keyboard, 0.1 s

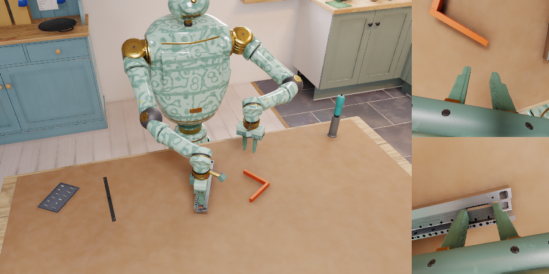R -30 1069 1036, 0 100 0, -11 0 -99, 40. L 175 989 1248, 1 100 -1, -91 1 42, 31. Base. Camera 1108, -1 60 80, 100 1 0

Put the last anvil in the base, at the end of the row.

R> f1 w1 x7
